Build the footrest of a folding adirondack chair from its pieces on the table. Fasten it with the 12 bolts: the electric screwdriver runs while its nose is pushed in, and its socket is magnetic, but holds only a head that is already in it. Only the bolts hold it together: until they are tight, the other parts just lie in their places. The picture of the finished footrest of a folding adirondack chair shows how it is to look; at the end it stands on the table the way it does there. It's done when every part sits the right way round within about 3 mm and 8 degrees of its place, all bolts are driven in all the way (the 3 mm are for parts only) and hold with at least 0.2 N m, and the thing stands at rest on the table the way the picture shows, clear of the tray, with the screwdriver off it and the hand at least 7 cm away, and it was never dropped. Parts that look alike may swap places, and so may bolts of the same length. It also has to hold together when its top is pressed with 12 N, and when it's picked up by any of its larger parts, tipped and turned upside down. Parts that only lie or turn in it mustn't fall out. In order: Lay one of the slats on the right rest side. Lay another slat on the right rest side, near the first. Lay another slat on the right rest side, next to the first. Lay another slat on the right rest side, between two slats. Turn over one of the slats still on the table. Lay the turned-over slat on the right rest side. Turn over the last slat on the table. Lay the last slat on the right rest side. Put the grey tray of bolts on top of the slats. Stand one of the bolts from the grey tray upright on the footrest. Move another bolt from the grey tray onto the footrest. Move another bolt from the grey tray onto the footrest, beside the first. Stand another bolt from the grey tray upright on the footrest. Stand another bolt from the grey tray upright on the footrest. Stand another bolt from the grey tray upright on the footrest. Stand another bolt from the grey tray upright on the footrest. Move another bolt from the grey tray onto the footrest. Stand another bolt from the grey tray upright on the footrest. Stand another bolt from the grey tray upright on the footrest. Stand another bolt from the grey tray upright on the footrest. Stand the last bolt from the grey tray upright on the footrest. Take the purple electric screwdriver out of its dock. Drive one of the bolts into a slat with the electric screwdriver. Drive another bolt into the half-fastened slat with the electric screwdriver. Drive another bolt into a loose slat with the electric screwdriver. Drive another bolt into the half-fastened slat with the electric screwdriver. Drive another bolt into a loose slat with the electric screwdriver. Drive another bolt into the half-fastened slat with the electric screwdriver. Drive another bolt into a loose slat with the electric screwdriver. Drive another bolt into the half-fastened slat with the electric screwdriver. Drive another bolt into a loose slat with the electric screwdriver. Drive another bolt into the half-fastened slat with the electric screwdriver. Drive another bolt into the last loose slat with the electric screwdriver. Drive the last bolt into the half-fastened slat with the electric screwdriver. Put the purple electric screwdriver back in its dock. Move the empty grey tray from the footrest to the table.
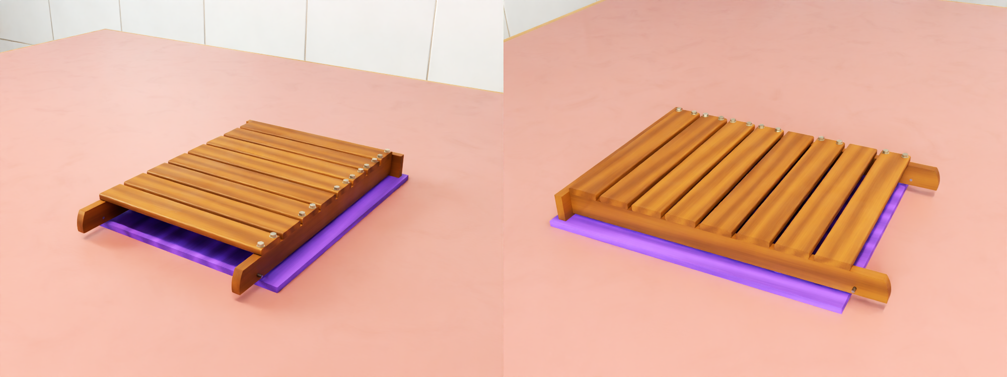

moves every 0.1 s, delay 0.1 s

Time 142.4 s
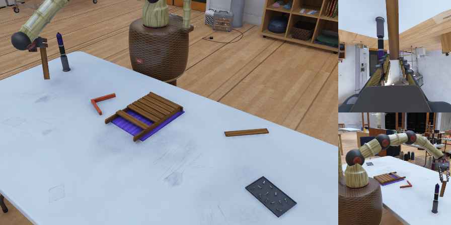C536 R326652627483531594402499483030e404573623

R507504504521484507500
R507510501519488507500
R507517496516492506500
R509519485
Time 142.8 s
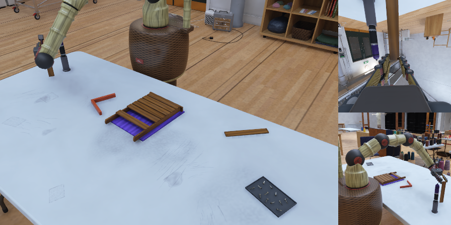C536 R329656627462501593407499462030e408583618

R514513472499499500500
R517509465489500495500
R517510465481500491500
R516510467475500489500
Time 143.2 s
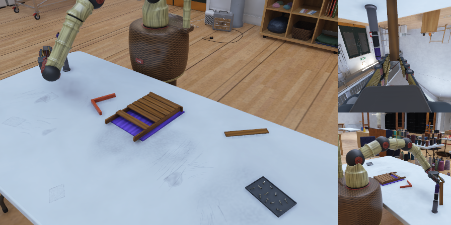C536 R335662614461507592408499461031e413585612

R515509470473500489500
R512510475473500489500
R510512479473500488500
R508514481473500487500
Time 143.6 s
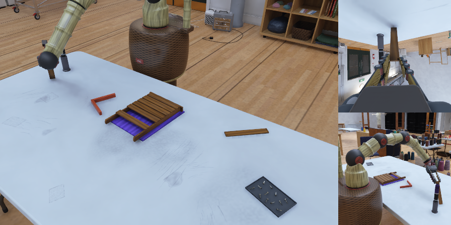C536 R340666603463541583408499460031e417573613

R507517483473500488500
R506520485473501488500
R506523486473501488500
R505526488473500488500
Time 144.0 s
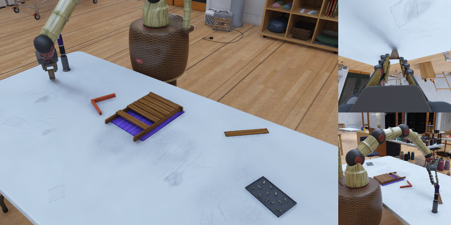C536 R344676594475578557408499461031e416558621

R505529491473500488500
R505530493473500488500
R504530495474500488500
R502528497478500490500
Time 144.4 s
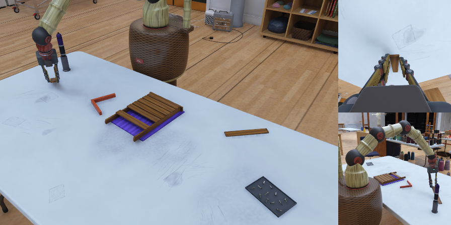C536 R346690589490597523408500461031e410554631

R500525499483500493500
R500520500489500496500
R502516500494500498500
R502511500
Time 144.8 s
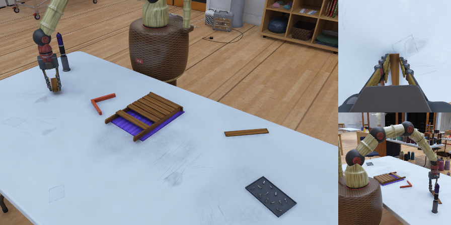C536 R346700588499600502408500461031e405557635

R501507501499500500515
R501503501499500500513
R501501501
hold
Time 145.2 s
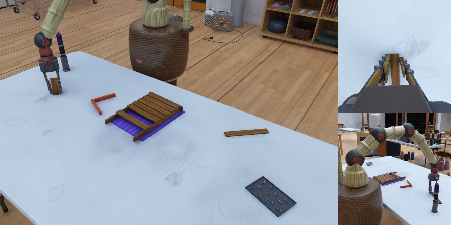C536 R346703588500600501408500461031e404558635

R501499501
hold
hold
hold
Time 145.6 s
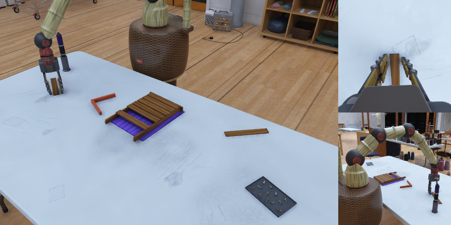C536 R346704588500600500408500461044e404559635

hold
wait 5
R501491501
R501482501
R498475508
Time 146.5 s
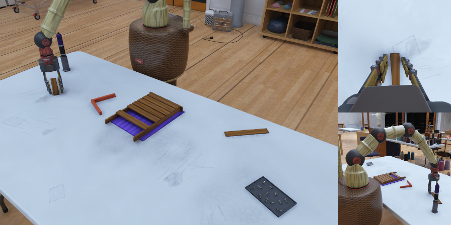C536 R346701588500600500408500461044e405556636

R494476518
R488483529
R484492537
R485496533
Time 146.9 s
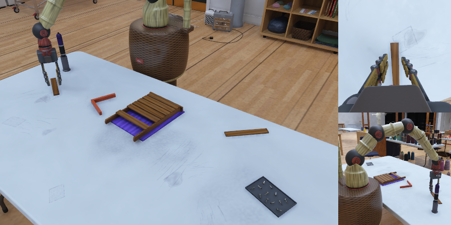C536 R341694600500600500408500461044e403550643

R490498524
R495498513
hold
hold
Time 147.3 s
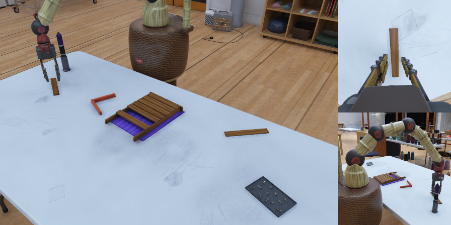C536 R338694606500600500408500461044e401549647

hold
hold
hold
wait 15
R501501500
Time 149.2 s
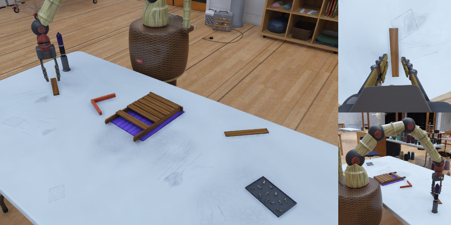C536 R338694606500600501408500461044e401549647

R501509500
R501515500
R501516501
R502513501
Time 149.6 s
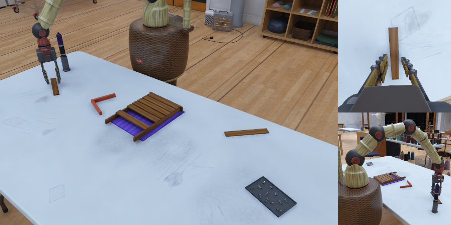C536 R338700606500600501408500461044e400554645

R502509500
R502506500
R501503500
R501501501
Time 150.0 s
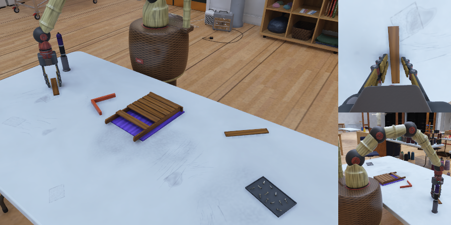C536 R338704606500600501408500461044e399556645

hold
hold
R502498500501500500484
hold
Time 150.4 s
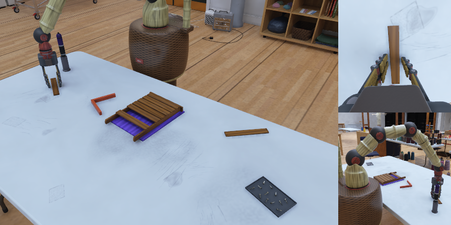C536 R338704606500600501408501461044e399556645

R501498500
hold
hold
R501498500499500500495
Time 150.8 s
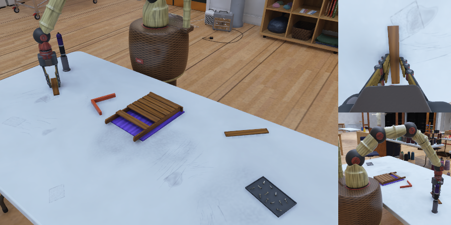C536 R338704606500600501408501461031e399556644

hold
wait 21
R502497501
R502491501
R502483500
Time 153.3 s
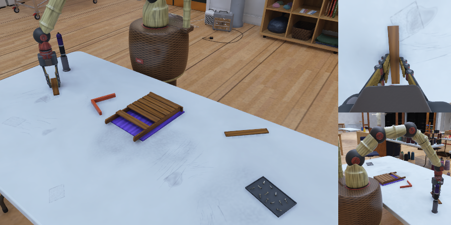C536 R338704606500600501408501461030e399555645

R503472498501502500500
R509466495501505500500
R520466487500512500500
R532471480500518500500
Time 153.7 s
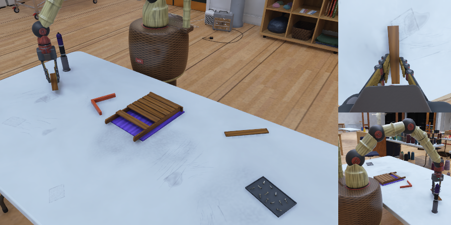C536 R340692605500600501406500467030e405546645

R540479475500523500500
R543486471500525499500
R545494471500526499500
R544498472500527499500
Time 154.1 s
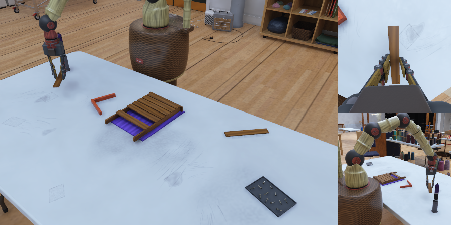C536 R358684593500600501400500501030e416539640

R544500472500527499500
R544499472500527499500
R545499473499527499500
R544498473499527500500
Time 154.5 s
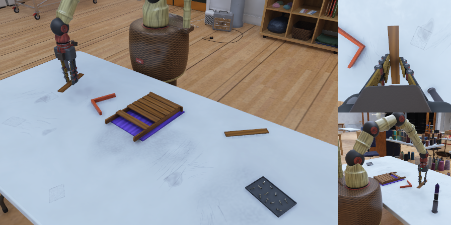C536 R377685581500600501409500541030e426537633

R544499474500527500500
R544500474500527499500
R544499474499527499500
R544497473499527499500
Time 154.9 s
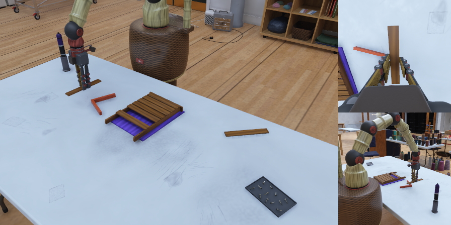C536 R397685569500600500433500574030e436537626

R543497473499527499500e520502480
R543498473499527500500
R542499473499526500500
R543501475500526499500
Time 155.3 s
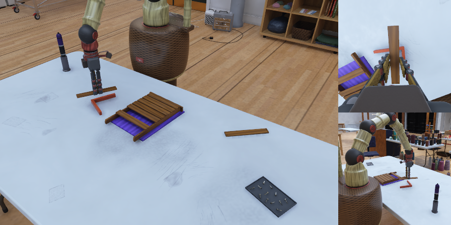C536 R414684557500600499463501593030e444536620

R543499473499527499500
R544499472499527499500
R544498473499527499500
R543498474499527500500
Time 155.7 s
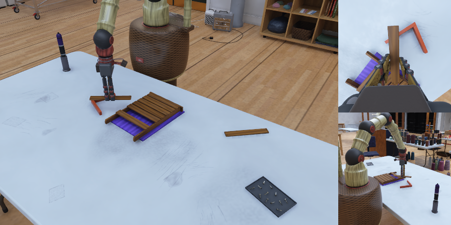C536 R436685543500600499508501600030e457540612

R543498474499527500500
R542499473499527499500
R540501474500525499500
R536504477499523499500
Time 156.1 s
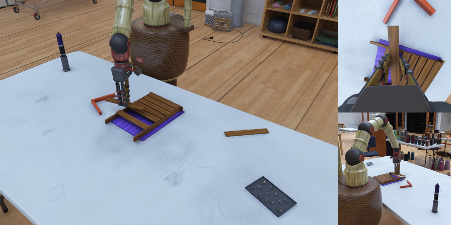C536 R452686532500600499542501591030e465543607

R528507483499518500500
R518510490499512500500
R508510496
R501508500
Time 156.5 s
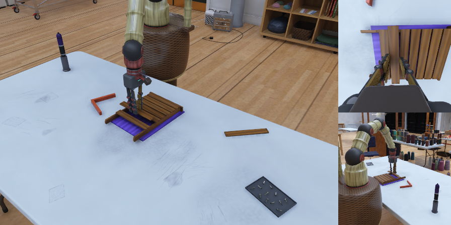C536 R466690523499600499566501575030e472550602

R499504502
hold
hold
hold
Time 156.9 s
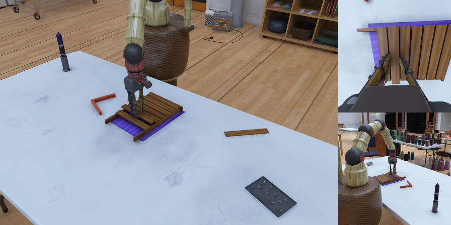C536 R465692523500600498566502575030e472551601

hold
hold
R500498501
hold
R500498501500501500500
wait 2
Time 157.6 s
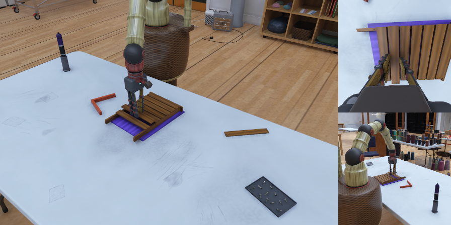C536 R466692523500600498566502575030e472551601

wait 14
R500500502
R500502502
R500504502
R500503501
